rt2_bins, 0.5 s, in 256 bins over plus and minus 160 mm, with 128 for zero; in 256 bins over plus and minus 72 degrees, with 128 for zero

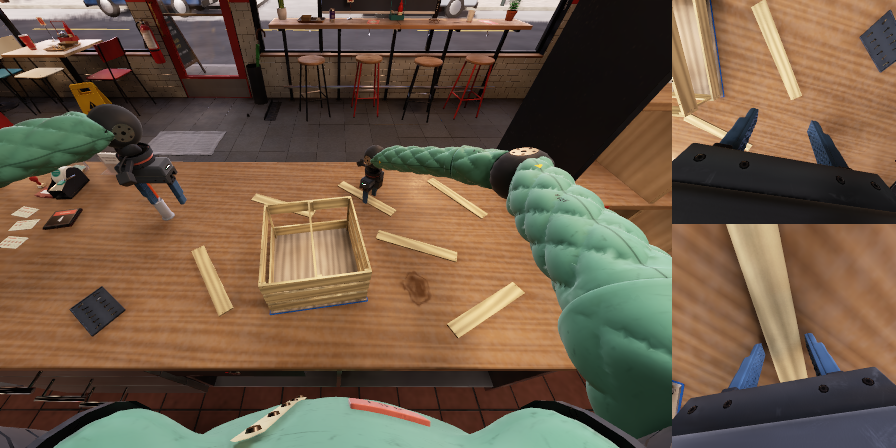R 960 -151 780, -1 0 -100, 75 -67 0, 57. L 639 472 1061, 0 0 -100, 0 100 0, 70. Base. Head 0 48. Camera 144 4 1519, 66 0 -75, 0 -100 0

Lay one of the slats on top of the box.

0 128 128 124 128 127 128 216 128 128 128 128 128 128 93 128 128 128 128 128
